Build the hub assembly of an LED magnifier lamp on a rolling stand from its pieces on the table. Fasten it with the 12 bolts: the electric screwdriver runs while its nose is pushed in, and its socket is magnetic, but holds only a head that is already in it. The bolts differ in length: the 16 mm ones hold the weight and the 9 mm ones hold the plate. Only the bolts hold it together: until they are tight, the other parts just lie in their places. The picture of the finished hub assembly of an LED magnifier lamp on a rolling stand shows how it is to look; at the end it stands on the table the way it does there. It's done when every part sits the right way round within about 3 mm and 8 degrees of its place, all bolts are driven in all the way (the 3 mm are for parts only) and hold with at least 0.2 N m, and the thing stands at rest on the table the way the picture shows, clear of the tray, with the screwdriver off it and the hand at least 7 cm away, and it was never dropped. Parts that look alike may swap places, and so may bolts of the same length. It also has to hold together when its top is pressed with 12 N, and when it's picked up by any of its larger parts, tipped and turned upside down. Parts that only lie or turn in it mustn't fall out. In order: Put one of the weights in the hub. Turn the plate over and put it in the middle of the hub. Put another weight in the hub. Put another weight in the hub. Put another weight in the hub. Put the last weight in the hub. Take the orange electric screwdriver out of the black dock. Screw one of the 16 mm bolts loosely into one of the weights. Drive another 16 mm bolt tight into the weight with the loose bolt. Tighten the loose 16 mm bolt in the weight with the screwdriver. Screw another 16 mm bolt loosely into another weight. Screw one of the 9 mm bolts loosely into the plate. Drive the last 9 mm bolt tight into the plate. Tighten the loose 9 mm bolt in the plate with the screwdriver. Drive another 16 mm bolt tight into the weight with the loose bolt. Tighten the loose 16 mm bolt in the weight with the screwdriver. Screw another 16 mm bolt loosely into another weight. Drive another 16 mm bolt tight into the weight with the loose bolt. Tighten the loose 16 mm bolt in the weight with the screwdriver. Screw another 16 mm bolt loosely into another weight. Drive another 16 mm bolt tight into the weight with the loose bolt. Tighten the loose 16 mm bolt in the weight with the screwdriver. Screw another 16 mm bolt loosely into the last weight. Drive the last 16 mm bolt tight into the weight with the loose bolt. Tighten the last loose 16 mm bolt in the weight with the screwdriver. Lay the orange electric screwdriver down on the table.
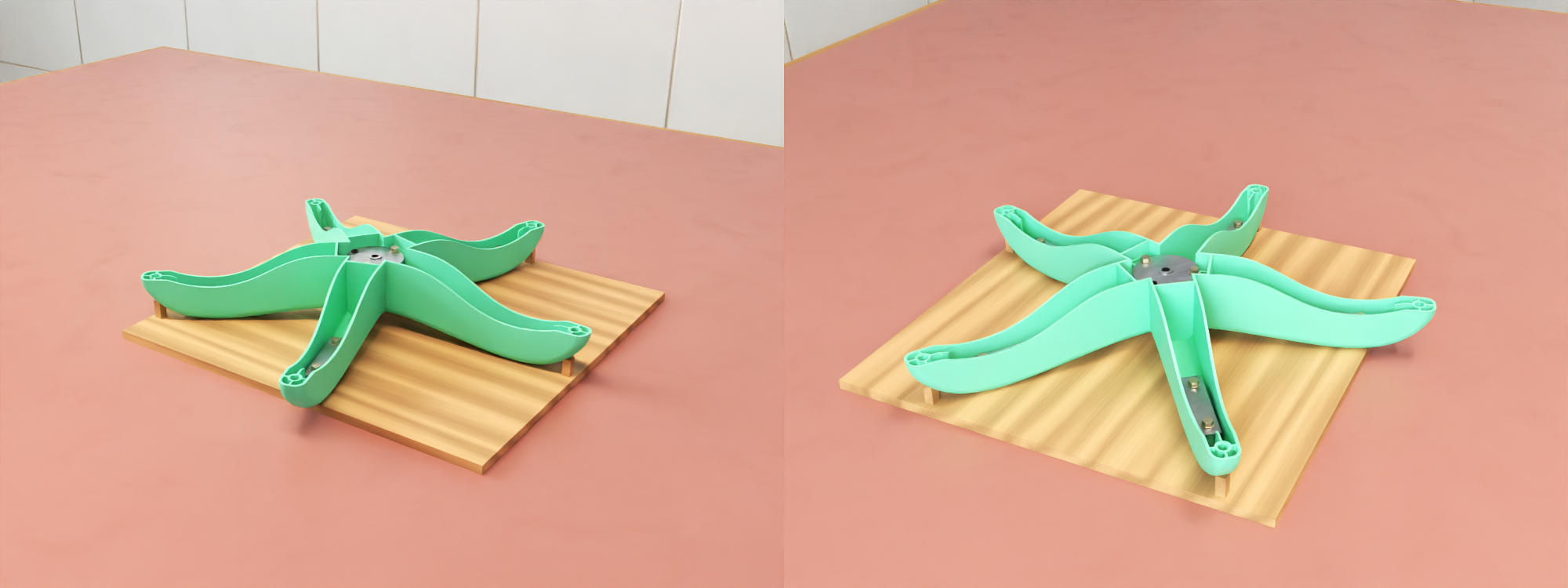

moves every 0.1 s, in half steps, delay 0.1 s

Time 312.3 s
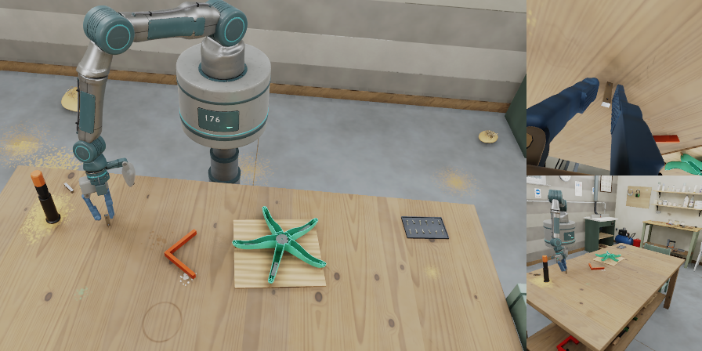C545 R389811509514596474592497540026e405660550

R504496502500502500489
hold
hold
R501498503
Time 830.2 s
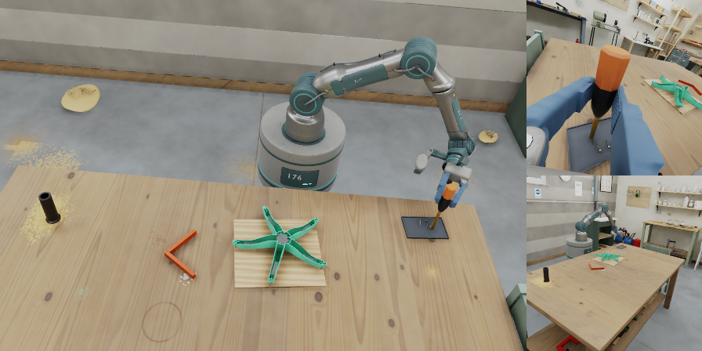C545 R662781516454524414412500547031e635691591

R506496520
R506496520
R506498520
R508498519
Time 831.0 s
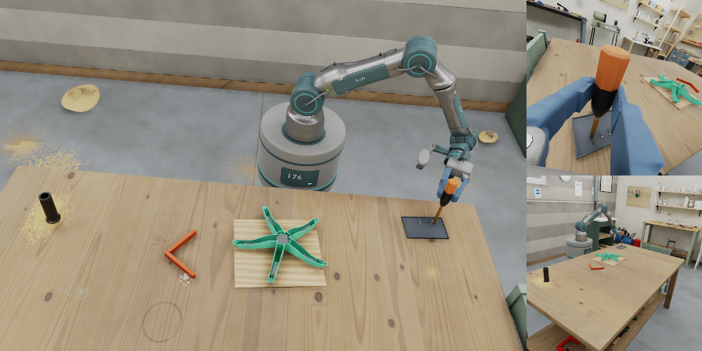C545 R665781523454523414412500547031e636692594

R498484501
R496480502499500498500
R494478497
R491478491
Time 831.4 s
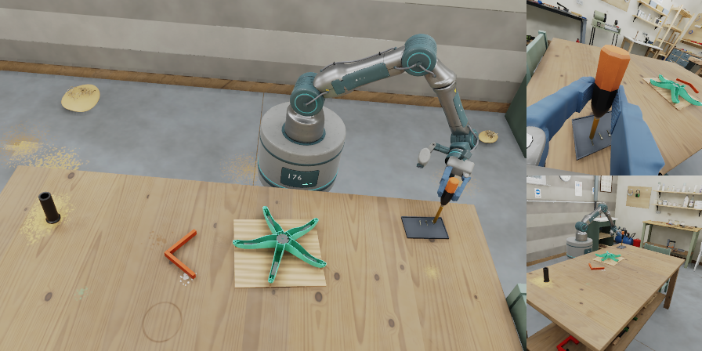C545 R665779523454524414412500547031e635690594

hold
R497492499
hold
hold
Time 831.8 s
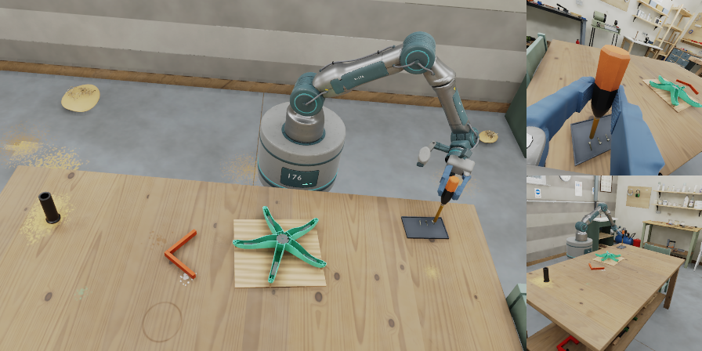C545 R664776521454524414412500547031e634689594

hold
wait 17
R497490499501496497500
R494482494504488495500
R491482487507480492500
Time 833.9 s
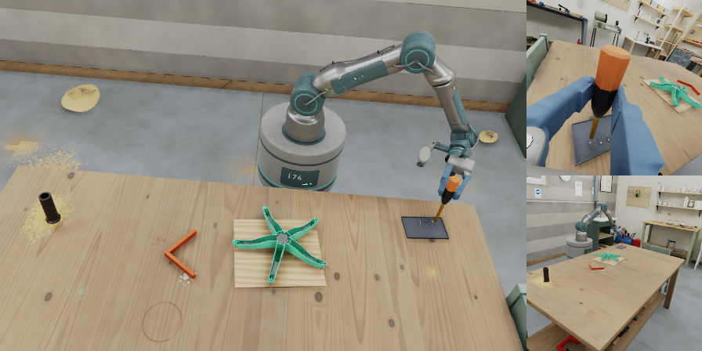C545 R664776521456525413411501545031e633688594

R488490479512474488500
R486500474515474484500
R482502468518474482500
R483506466520474479500
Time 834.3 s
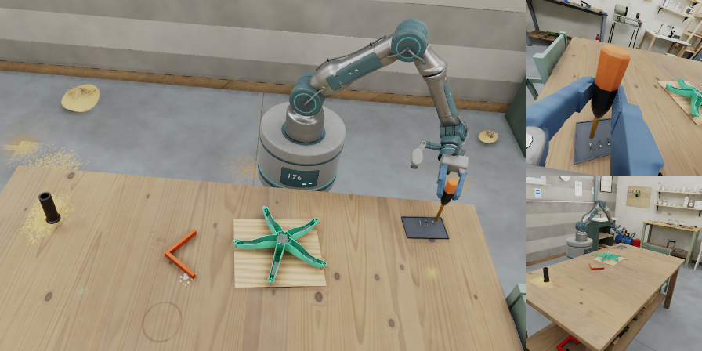C545 R662775517472534410405504531031e624678593

R483508466520476478500
R484512465522478478500
R485514465524480478500
R483516463525482478500
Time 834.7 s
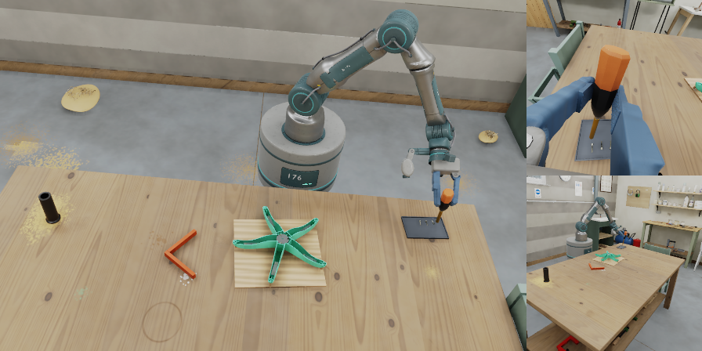C545 R659778508497551414402517514031e612669589

R486518462527484478500
R489520464527484478500
R489522464528484481500
R492524465529484481500
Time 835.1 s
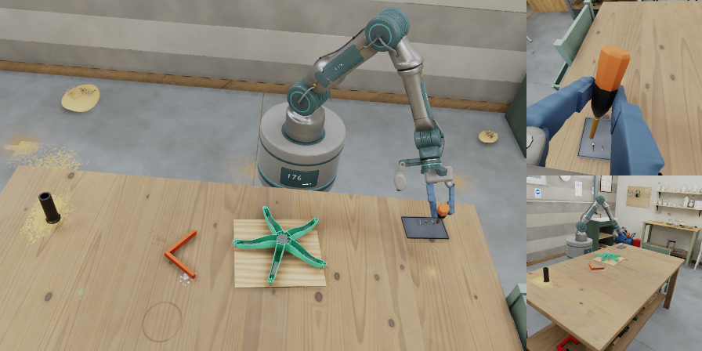C545 R657782501513564425404528508031e601665583

R497526464531484483500
R501530463532484486500
R506530465530482487500
R514530466529482488500
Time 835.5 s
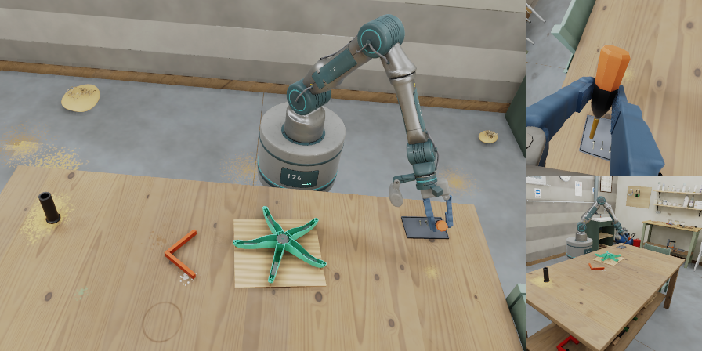C545 R656790492530578446408538504031e595666574

R515528468529480491500
R520526470530478494500
R525524471528476497500
R530522474526476500500
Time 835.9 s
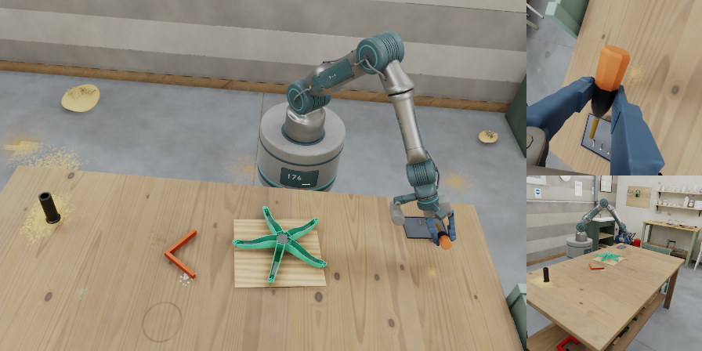C545 R660797486541586469409542499031e594672562

R531522480524474503500
R530518485520476506500
R528516490515478506500
R522518494511484504500
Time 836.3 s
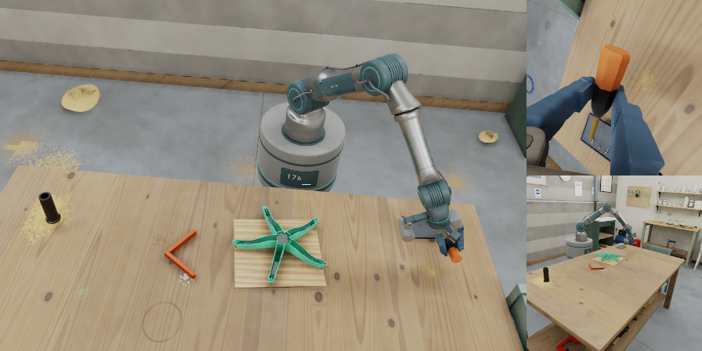C545 R666803481541591491409540489031e598683551

R513524499506490501500
R506520500502496500500
hold
hold
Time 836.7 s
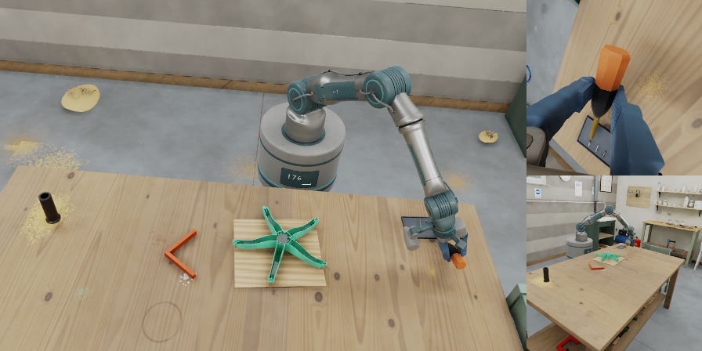C545 R669807480539592497409538485031e601691546

hold
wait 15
R499494512
R499494525
R498496531
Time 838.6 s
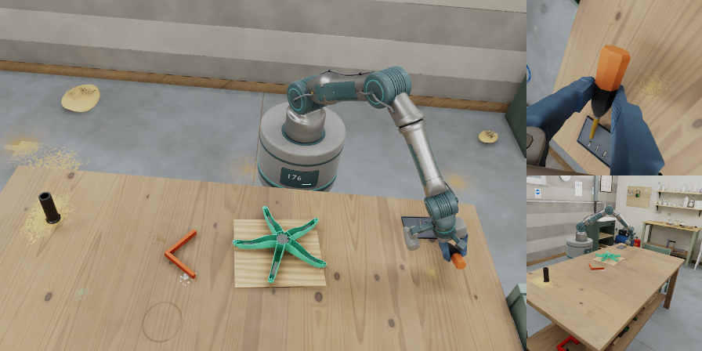C545 R669807481539592497409538485031e601690546

R497500526
R499504520
R498506516502498501500
R497504512
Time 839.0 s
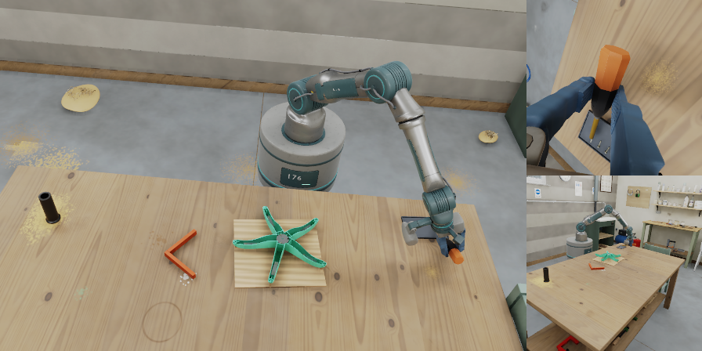C545 R669808486539592497409538485031e601688548

R497502510
hold
R498496506
R496496507
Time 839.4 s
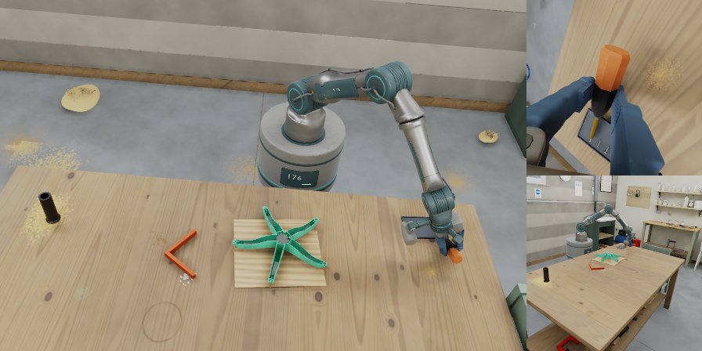C545 R669810488539592498409538484031e602688548

R497496512
R498496514
R500494516
R498494514
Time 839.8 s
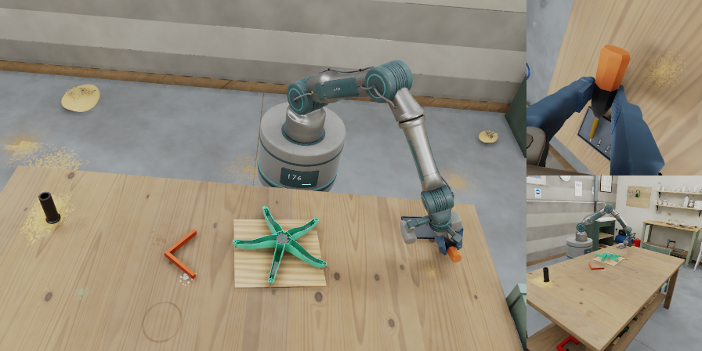C545 R669810489539592498409538484031e602688549

R497494510
R496494507
R498494508
R498496508
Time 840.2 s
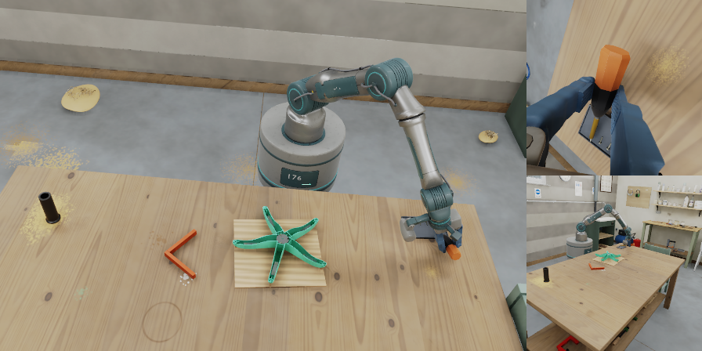C545 R669810491539592498409538485031e602686550

R498496508
R496496505
R497494503
R498490499
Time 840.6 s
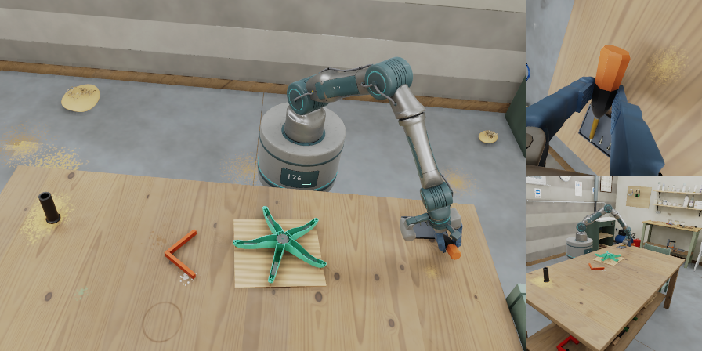C545 R669810491539592497409538485031e602686551

R499486498
R497482495
R497476495
R497478497
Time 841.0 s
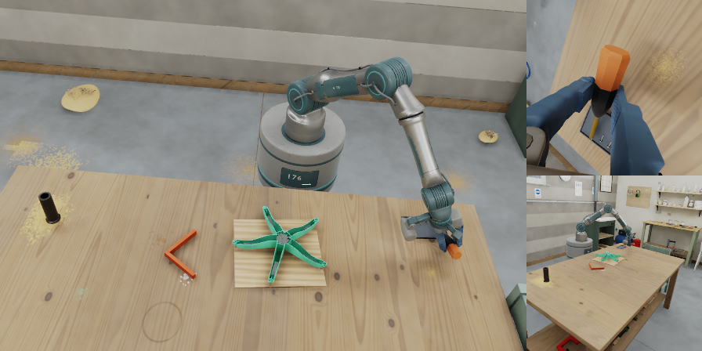C545 R669808490539592498409538484031e601686550

hold
hold
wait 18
R499492502
R508484502499494498500
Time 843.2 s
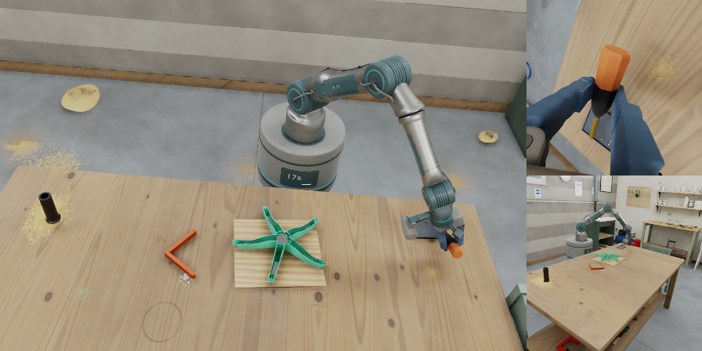C545 R669806490539592498409538484031e601685551

R515476504497486495500
R527476506497476491500
R534480507496470488500
R538484508494466487500
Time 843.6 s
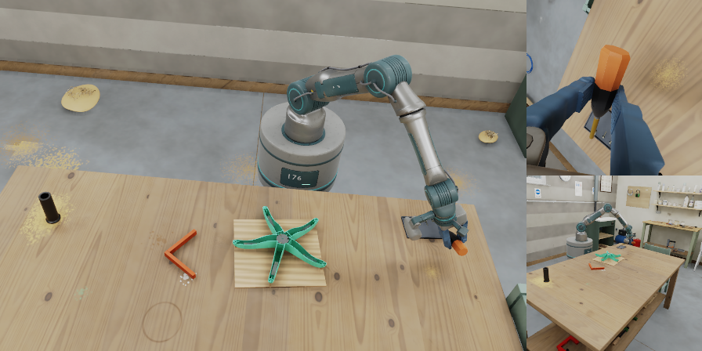C545 R672803490541591500412540475031e601685551

R538482513493464486500
R537482516493466484500
R536480518493466486500
R533482522492466484500
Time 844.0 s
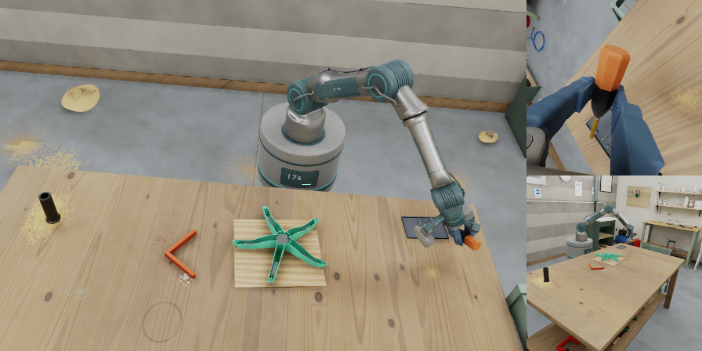C545 R680800492548587508425546453031e603688550

R530480523493466484500
R527478523493468482500
R525476524492468483500
R521474529492468481500
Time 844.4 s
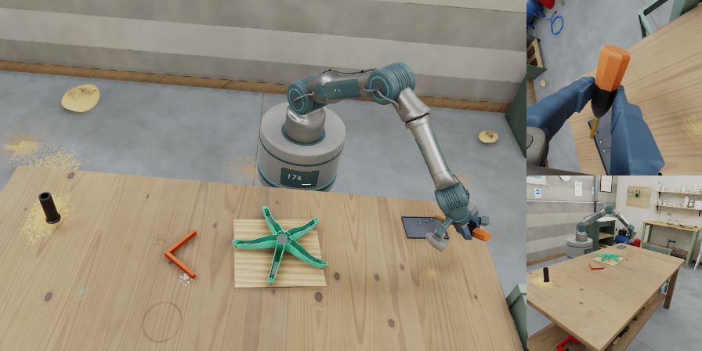C545 R686798496554583515441549436031e604690549

R520474530491468481500
R515472531492470479500
R514470529491470480500
R509470531491470478500
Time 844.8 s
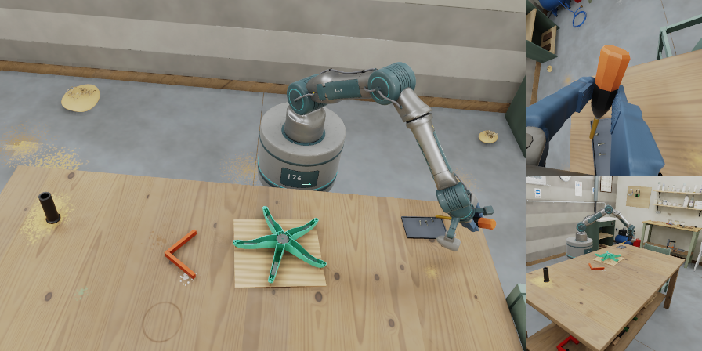C545 R692793502561576524468551420031e605690549

R505468533491472478500
R499470534491472476500
R496470535490472474500
R492472533491474473500
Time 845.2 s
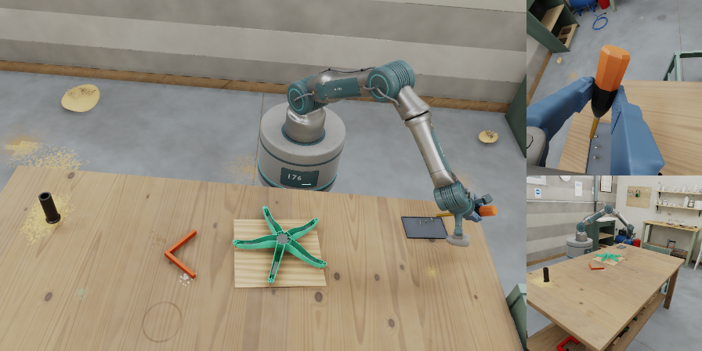C545 R693788508565569531490549413031e603688550

R490470532491476473500
R486468530490478471500
R481468530489480471500
R475470527489482470500
